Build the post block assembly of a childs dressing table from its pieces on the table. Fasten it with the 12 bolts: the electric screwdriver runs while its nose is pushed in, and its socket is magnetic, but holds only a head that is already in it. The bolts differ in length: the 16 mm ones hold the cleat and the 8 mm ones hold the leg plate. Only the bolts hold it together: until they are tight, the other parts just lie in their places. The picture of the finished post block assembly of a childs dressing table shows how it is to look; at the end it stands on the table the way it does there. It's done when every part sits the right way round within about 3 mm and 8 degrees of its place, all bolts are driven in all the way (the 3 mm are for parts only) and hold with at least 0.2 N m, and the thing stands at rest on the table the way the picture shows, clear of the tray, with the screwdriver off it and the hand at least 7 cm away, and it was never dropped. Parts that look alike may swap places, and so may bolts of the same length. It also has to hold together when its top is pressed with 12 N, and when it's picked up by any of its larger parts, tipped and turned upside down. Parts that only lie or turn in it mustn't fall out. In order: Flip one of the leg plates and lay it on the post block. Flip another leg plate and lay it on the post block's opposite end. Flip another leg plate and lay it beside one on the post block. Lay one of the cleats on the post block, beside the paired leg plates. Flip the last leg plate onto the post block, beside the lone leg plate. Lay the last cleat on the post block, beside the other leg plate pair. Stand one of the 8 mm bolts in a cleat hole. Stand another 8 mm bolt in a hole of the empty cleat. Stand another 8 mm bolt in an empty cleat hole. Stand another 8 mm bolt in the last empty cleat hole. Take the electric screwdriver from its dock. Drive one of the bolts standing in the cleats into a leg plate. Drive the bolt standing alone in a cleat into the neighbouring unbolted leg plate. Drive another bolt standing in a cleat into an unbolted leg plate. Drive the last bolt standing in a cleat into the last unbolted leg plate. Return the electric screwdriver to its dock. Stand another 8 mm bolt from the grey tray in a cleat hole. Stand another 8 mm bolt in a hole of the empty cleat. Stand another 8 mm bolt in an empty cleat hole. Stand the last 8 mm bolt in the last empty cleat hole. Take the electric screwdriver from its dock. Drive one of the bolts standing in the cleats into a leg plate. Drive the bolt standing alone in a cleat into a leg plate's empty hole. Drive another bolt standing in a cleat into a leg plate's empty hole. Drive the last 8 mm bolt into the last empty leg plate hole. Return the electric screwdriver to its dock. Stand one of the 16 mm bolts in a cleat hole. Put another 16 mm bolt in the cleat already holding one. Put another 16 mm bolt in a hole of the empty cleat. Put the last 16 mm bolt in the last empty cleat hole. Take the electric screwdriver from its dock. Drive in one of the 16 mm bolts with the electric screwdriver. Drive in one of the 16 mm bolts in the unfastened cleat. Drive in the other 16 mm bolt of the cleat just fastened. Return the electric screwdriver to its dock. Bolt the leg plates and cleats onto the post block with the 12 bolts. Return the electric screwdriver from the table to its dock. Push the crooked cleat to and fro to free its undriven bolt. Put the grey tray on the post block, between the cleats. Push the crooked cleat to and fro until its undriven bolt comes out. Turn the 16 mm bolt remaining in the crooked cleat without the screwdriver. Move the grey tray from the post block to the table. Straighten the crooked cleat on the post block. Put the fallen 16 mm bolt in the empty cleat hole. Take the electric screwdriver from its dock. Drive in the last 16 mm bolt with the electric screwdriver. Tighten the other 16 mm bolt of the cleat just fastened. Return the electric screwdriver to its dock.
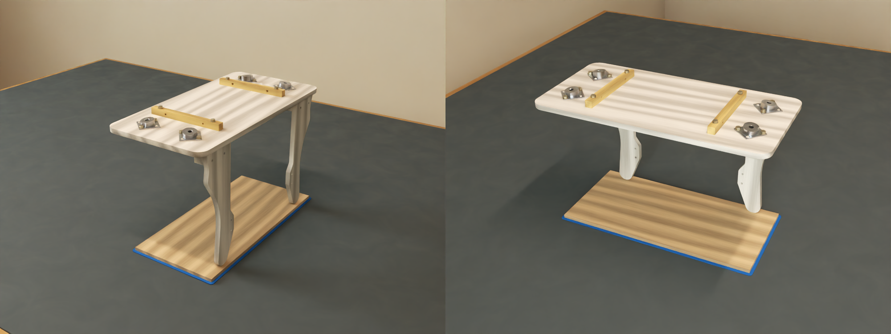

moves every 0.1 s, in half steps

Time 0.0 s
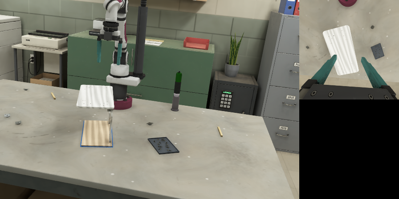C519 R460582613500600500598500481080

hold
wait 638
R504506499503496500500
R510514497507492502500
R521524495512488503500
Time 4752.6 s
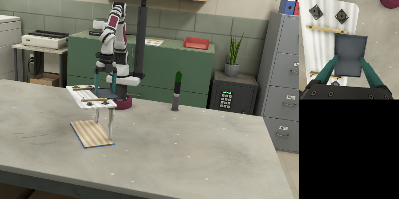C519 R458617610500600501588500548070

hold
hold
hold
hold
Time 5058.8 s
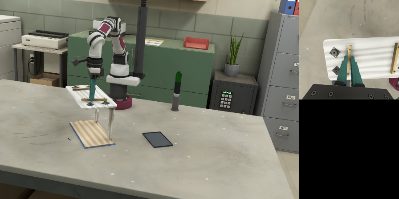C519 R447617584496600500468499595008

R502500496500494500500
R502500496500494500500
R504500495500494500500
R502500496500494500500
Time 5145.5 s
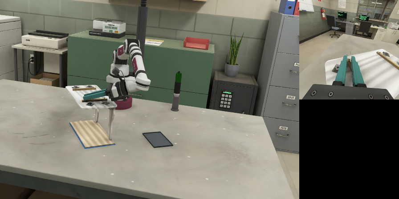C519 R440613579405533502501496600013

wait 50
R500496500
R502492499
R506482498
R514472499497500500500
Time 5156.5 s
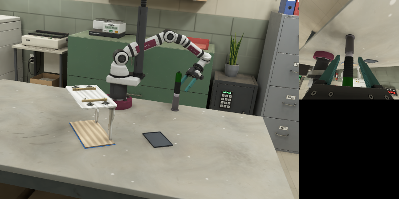C519 R558636713446570454563498422058

hold
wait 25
R499500498500500500494
R496500495
R491502492500500500488
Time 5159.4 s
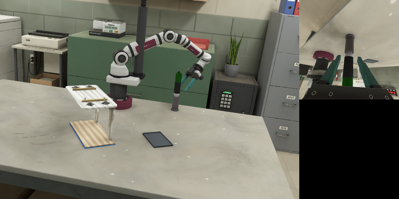C519 R557636712446570454563498422047

R481504484
R473508480
R469510475
R468508474
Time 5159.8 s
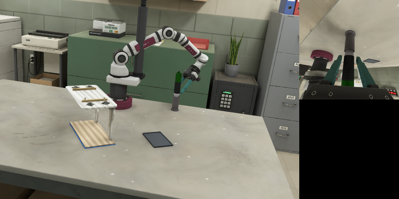C519 R552638708446570454563498423046

R472506476
R480504483
R486502491
R492500496
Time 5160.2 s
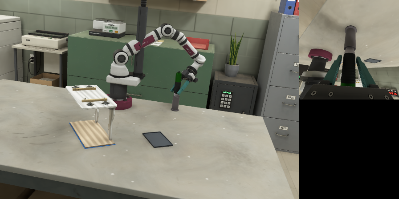C519 R548638704446571454563499423046

hold
hold
R500500500500500500460
R500500500500500500460
R500500500500500500460
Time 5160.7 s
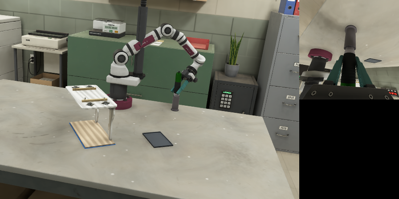C519 R548638704446571454563499423036

R500500500500500500490
R500500500500500500490
R500500500500500500490
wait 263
R499496498
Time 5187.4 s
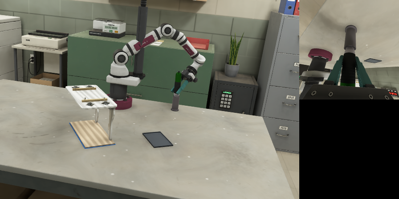C519 R548638704446571454563499423035

R499490498
R499474498
R500454500
R503436500
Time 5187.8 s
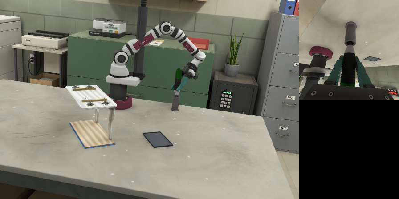C519 R547633704446571455563499423035

R504422499
R504420489
R508426477502500499500
R512440456503502498500
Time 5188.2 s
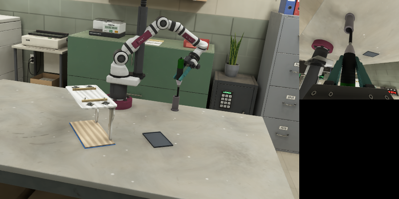C519 R549616701447572456563499422035

R520454436502504493500
R521468417504504492500
R520476403504502489500
R514480395504502489500
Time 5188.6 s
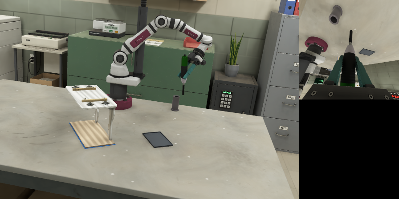C519 R553610686449576460561499421035

R507480392503502490500
R500480393500500490500
R495478392498500491500
R489476394498502491500
